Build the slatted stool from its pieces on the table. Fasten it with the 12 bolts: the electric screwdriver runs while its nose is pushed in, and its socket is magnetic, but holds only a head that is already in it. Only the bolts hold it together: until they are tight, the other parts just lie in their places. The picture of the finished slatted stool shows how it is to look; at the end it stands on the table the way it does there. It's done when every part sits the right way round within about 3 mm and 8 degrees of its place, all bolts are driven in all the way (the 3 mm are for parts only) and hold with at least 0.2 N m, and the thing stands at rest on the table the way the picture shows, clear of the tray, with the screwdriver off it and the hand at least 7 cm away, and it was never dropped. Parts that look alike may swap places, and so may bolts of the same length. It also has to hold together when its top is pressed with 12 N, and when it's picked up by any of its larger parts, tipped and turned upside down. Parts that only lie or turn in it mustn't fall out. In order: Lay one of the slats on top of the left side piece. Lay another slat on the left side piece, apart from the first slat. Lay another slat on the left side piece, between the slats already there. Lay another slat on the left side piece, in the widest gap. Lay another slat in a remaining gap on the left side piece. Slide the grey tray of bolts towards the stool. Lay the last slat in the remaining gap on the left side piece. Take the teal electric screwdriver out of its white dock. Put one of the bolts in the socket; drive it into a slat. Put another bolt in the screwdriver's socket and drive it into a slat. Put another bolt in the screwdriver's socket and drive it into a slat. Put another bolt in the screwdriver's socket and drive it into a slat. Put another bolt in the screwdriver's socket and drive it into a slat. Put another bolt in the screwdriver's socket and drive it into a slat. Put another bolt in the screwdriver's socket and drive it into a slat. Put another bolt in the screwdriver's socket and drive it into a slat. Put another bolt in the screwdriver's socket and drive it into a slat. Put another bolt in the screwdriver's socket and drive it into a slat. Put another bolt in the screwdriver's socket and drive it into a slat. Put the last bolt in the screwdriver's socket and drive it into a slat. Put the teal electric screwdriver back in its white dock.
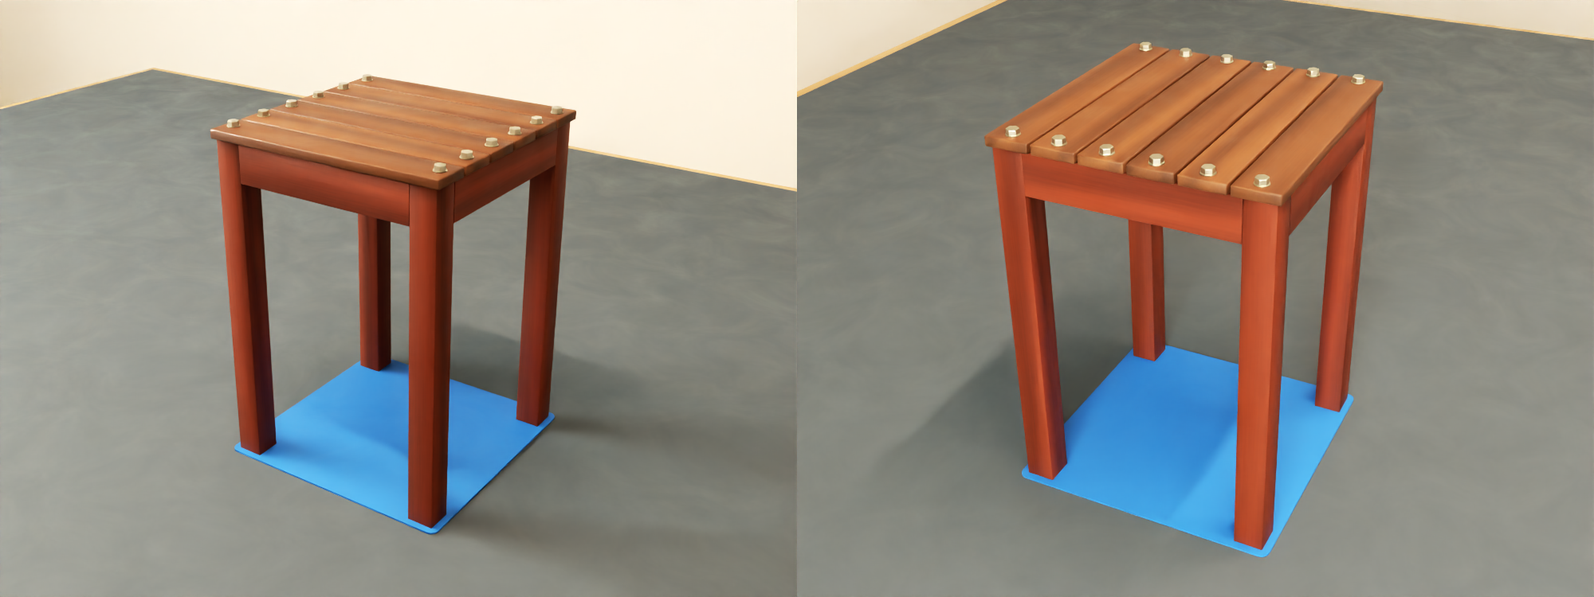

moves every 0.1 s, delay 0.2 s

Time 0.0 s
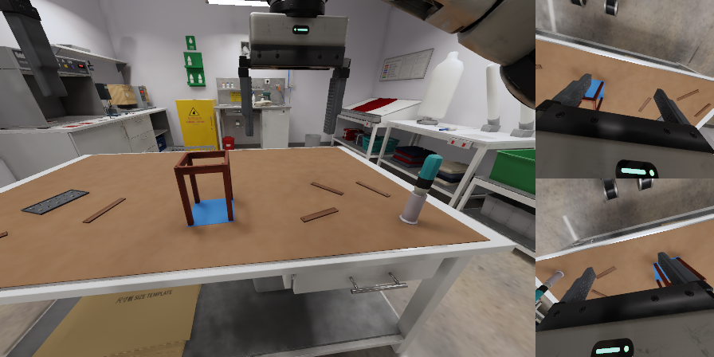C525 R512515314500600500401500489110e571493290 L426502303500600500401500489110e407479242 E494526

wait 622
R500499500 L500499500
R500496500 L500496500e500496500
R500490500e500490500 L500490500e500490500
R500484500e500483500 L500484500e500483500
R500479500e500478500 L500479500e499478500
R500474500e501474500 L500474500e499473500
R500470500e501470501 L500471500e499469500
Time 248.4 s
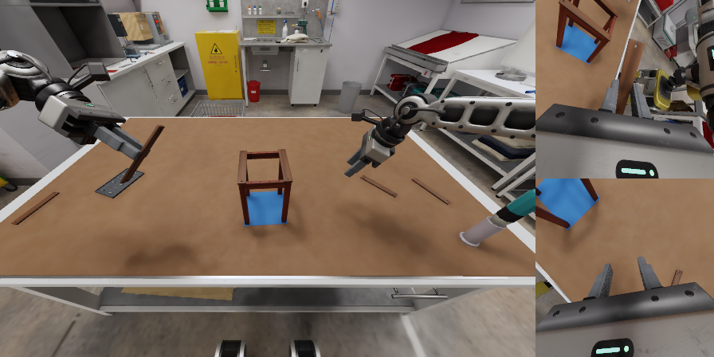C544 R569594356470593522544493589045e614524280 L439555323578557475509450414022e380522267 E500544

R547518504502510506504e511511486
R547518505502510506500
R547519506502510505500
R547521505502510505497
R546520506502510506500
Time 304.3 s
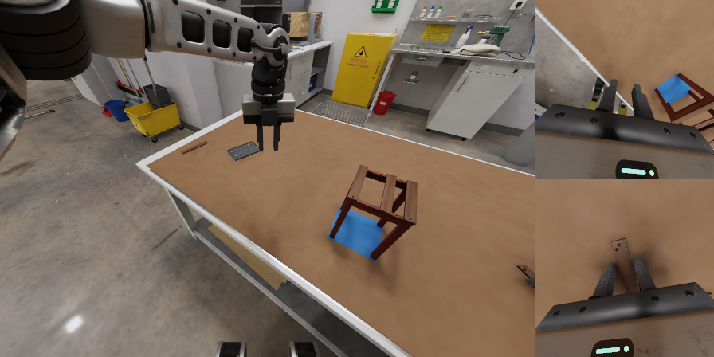C544 R678634286500600500600500509031e625545250 L499570347501600499600499507027e447502298 E500544

hold
R500500500500500500497
hold
R500500500500500500497
hold
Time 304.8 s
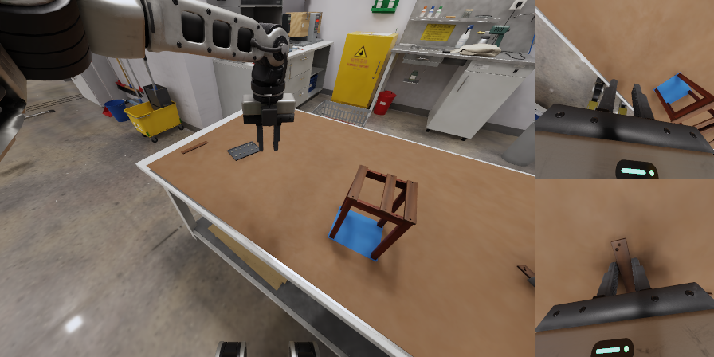C544 R678634286500600500600500509025e625545250 L499570347501600499600499507027e447502298 E500544

R500500500500500500497
hold
R500500500500500500497
R500499500
R500497500
R500494500500500500497
R501492500
R499488500
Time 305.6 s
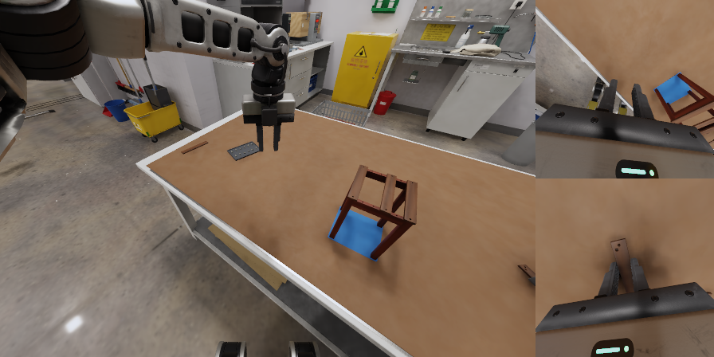C544 R678632286500600500600500509022e626543249 L499570347501600499600499507027e447502298 E500544

R496485501
R491480502
R485476504
R478472506
R471469507
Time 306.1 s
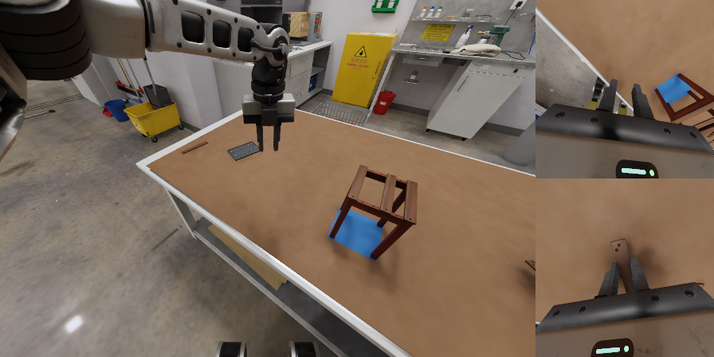C544 R673621287500600500600500509022e628537241 L499570347501600499600499507027e447502298 E500544

R466466508
R464466508e500498475
R464466509
R464466509
R465467509
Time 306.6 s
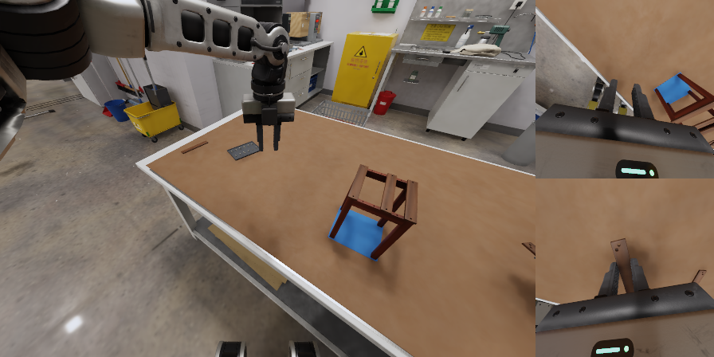C544 R655603292501600500600499509022e629533226 L499569347501600499600499507027e447502298 E500544

R467470509
R471475508
R477480506
R486488504
R494495502
